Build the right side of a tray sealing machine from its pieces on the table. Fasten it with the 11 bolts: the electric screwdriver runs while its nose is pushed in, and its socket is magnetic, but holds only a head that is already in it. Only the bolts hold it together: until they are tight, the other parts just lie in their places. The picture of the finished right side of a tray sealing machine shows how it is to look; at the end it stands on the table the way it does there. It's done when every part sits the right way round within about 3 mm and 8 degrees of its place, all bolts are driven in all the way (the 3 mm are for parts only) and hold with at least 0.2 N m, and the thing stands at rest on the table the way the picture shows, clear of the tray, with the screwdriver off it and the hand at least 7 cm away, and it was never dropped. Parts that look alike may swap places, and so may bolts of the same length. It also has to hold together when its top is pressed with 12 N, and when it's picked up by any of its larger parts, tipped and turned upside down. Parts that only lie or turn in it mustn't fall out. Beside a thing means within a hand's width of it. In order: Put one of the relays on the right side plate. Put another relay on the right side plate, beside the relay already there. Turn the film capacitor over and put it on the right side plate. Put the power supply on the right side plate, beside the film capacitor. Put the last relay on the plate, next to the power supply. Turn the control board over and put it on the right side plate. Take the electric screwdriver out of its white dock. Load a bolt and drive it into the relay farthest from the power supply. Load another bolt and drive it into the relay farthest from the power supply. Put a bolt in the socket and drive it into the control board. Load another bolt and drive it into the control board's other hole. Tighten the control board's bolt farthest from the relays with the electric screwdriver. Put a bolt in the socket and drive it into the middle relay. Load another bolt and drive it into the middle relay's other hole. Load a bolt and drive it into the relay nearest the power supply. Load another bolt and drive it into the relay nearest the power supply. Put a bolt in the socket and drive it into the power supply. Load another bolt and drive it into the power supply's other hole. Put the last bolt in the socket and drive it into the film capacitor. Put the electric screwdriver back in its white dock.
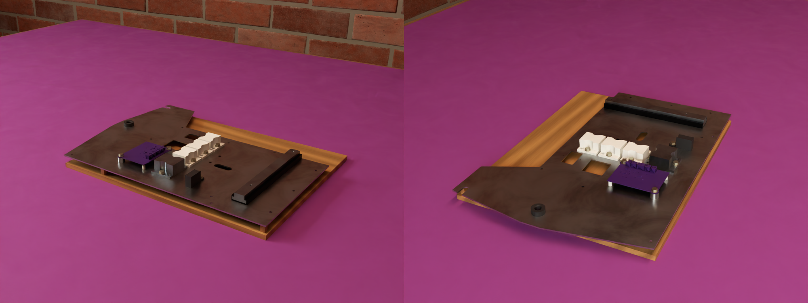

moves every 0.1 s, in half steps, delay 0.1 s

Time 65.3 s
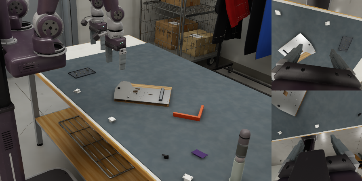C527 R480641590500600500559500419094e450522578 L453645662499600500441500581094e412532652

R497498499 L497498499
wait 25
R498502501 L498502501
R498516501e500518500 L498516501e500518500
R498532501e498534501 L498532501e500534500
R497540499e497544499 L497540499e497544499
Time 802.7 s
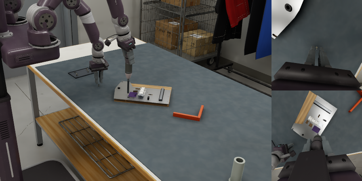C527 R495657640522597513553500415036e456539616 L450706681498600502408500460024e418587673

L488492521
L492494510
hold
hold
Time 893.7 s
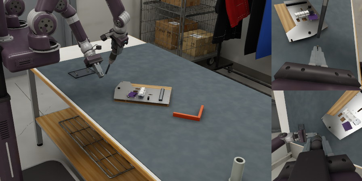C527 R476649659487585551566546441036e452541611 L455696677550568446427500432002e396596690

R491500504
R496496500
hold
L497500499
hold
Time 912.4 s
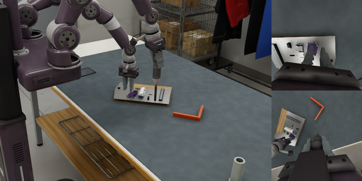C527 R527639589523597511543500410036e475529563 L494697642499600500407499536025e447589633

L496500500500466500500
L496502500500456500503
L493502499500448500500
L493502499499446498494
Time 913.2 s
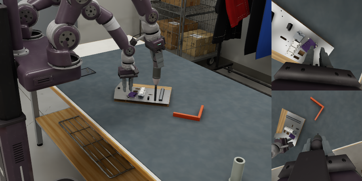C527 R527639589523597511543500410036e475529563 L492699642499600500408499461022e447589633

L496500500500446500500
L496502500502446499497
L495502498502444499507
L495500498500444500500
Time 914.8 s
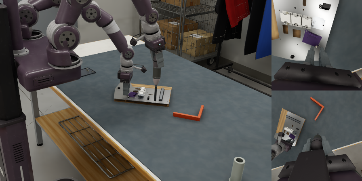C527 R527639589523597511543500410036e475529563 L491703641499600500483499401019e447592633

hold
hold
hold
hold
hold
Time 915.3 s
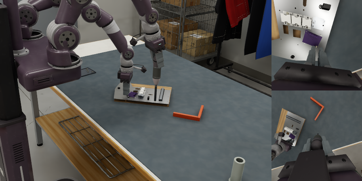C527 R527639589523597511543500410036e475529563 L491703641499600500483500401014e447592632

hold
hold
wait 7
L496500502499500498503
L496504502
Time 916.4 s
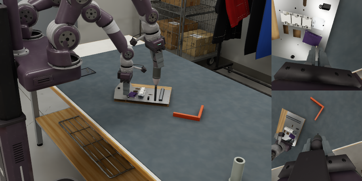C527 R527639589523597511543500410036e475529563 L491703641499600500483500401014e447592632

L498508501
L498508501500500500497
L498506501
hold
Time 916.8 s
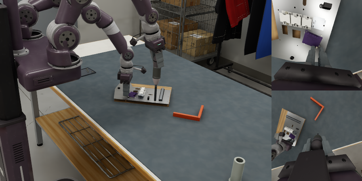C527 R527639589523597511543500410036e475529563 L491705642499600500483500401014e447594633

hold
L498498501500500500497
hold
L497498499500500500497
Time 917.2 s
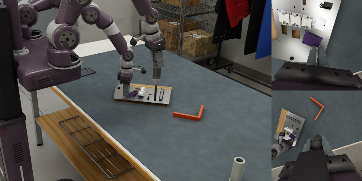C527 R527639589523597511543500410036e475529563 L491705642499600500483500401011e447594633

hold
L498498501500500500497
L498498501
hold
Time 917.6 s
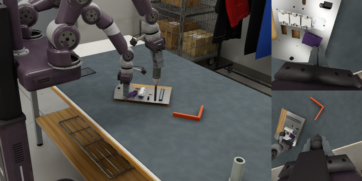C527 R527639589523597511543500410036e475529563 L491705642499600500483500401006e447594633

hold
hold
hold
hold
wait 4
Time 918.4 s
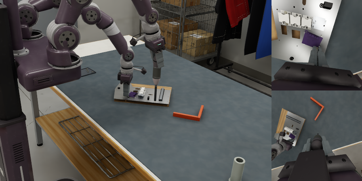C527 R527639589523597511543500410036e475529563 L491705642499600500483500401006e447594633

L498494501
L500490500
L500490500
L502490499
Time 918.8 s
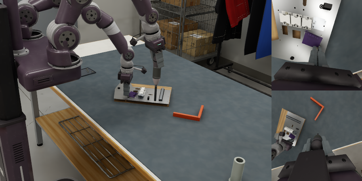C527 R527639589523597511543500410036e475529563 L491704642499600500483500401006e447593633

L500490500
L500488500
L497480499
L497470499
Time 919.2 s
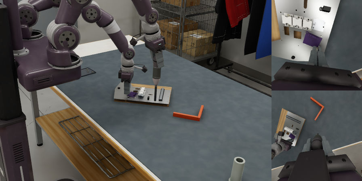C527 R527639589523597511543500410036e475529563 L492702642499600500483500401006e447592633

L498468501
L498474501
L496486500
hold
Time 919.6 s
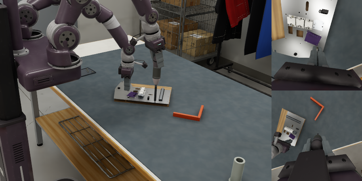C527 R527639588523597511543500410036e475529563 L492696642499600500483500401006e447587633

L498498501
hold
hold
hold
hold
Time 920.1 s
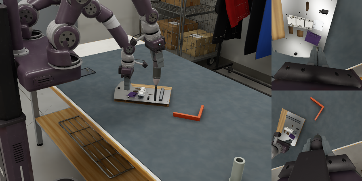C527 R527639589523597511543500410036e475529563 L492696642499600500483500401006e447587633

hold
hold
hold
hold
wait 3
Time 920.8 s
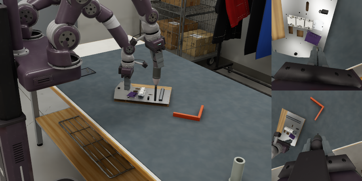C527 R527639589523597511543500410036e475529563 L492696642499600500483500401006e447587633

hold
hold
hold
hold
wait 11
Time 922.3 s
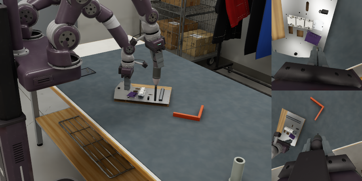C527 R527639589523597511543500410036e475529563 L492696642499600500483500401006e447587633

hold
hold
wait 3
L496498502
L486490508
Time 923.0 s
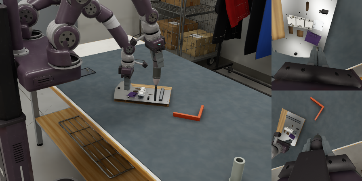C527 R527639589523597511543500410036e475529563 L492696642499600500483500401006e447587633

L473480519
L459472534502504499500
L444472550503510501500e470464527
L436482562506518504500
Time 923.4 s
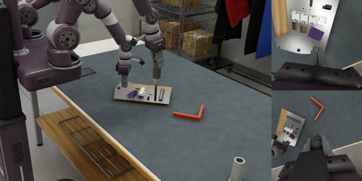C527 R527639588523597511543500410036e475529563 L485692647499600501481501402006e442579637

L435494569509524505500
L434502572510528507500
L435506574511530506500
L435508574511530506500
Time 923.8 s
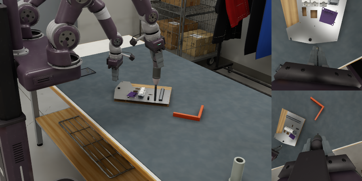C527 R527639589523597511543500410036e475529563 L473691660497600506466505406006e438576642

L437508573510530508500
L438506575511530510500
L438506575513530509500
L438504577512530508500
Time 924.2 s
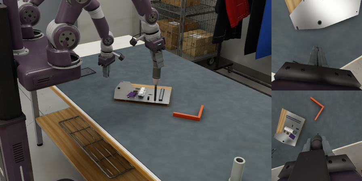C527 R527639589523597511543500410036e475529563 L458693679494599515442509419006e430576652

L436504576511530510500
L434504577510530513500
L437504578509530511500
L438502575511530510500
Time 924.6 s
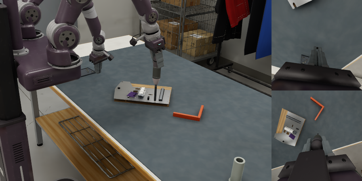C527 R527639589524597511543500410036e475529563 L446695693492597522427509432006e425578658

L433504570510530513500
L433504570511530515500
L434504572511528515500
L440502570510526513500
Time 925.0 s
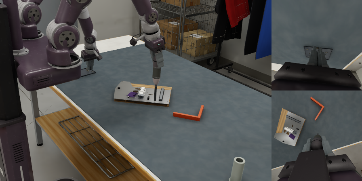C527 R527639589524597511543500410036e475529563 L432696709490595531413506451006e416580665

L443502563508524514500
L458514548507518510500
L477528531505512506500
L487530515
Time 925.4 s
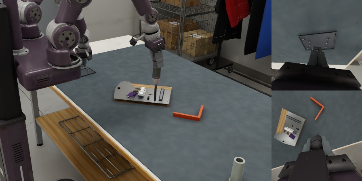C527 R527639589524597511543500410036e475529563 L421698722488592537405500468006e409585671

L494524505503502501500
L498512501
hold
hold
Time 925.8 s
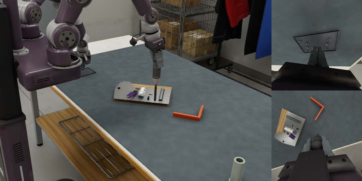C527 R527639589524597511543500410036e475529563 L419704724487591538405499470006e409591671

hold
hold
hold
hold
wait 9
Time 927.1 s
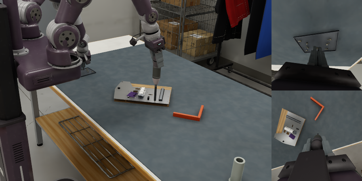C527 R527639589524597511543500410036e475529563 L419704724487591539405499470006e409591671

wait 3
L497502499
L496510500
L495514498
L495512498
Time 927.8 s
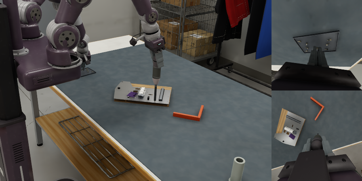C527 R527639589524597511543500410036e475529563 L419705724487591539405499470006e408593671

L496508500
hold
hold
L499498498
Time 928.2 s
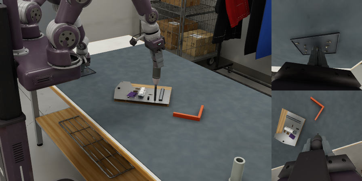C527 R527639589524597511543500410036e475529563 L419707724487591539405499470006e408594672

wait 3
L499500498
L499502498
L497504499
L497504497
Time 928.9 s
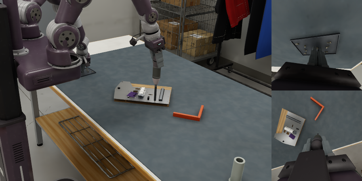C527 R527639589524597511543500410036e475529563 L419708724487591539405499470006e408595671

hold
L498502496
L499502498
L497502499
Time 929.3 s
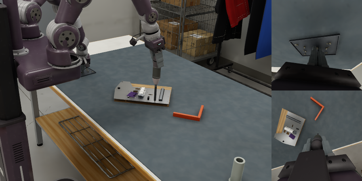C527 R527639589524597511543500410036e475529563 L418709724487591539405499470006e408596671

L499498498
hold
hold
L497498499
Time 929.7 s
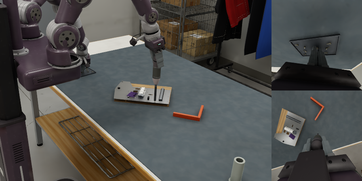C527 R527639589524597511543500410036e475529563 L419709724487591539405499470006e408596671

hold
hold
hold
L499498498500500500508
hold
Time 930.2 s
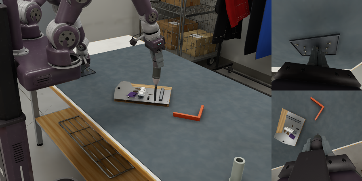C527 R527639589524597511543500410036e475529563 L418709724487591539405499470006e408596671

hold
hold
L497496499
L499486498
L499478498497502499505
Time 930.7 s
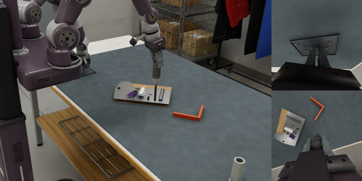C527 R527639589524597511543500410036e475529563 L418708724487591539405499470014e408595671

L498476501488508499500
L495478504479514497510
L497482508475518494500
L497484508475518494500
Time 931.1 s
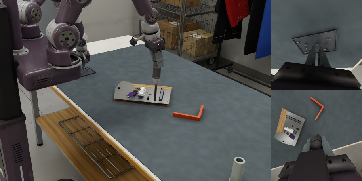C527 R527639589524597511543500410036e475529563 L418704724491594532403498476024e408588677

L497486503480514496500
L497490499488510497500
L499494498492506497500
L498496496497502499505
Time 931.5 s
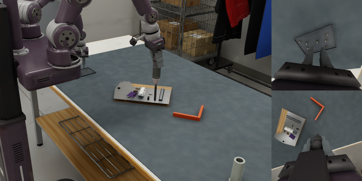C527 R527639589524597511543500410036e475529563 L418701726497598518401499487024e408581689

hold
hold
L500498500500500500497
hold
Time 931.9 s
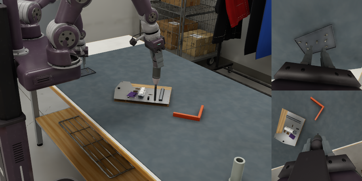C527 R527639589524597511543500410036e475529563 L418701725497599517401499488028e408581689

hold
hold
hold
hold
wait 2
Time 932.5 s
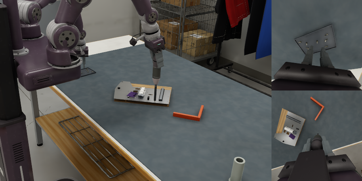C527 R527639589524597511543500410036e475529563 L418701726497599517401499488026e408581689

hold
hold
hold
hold
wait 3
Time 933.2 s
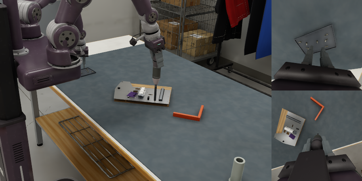C527 R527639589524597511543500410036e475529563 L418701726497599517401499488026e408581689

hold
hold
hold
hold
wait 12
